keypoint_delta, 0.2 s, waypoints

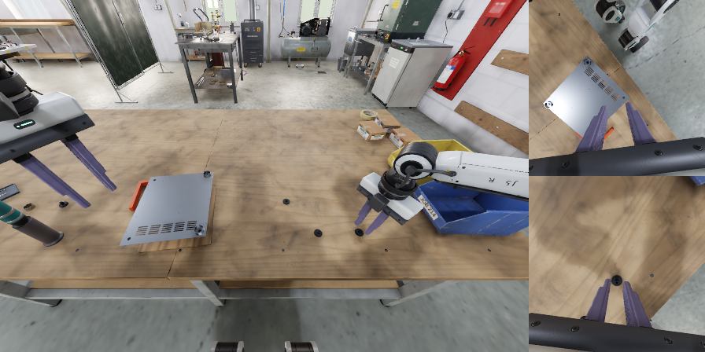R 306 489 273, 0 100 -1, 50 0 -87, 26. L -330 265 220, 0 100 0, -50 0 -87, 38. Base. Head 0 45. Camera 533, 0 71 71, 100 0 0

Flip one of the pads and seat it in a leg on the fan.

R500515500500499500500500500 L500500500
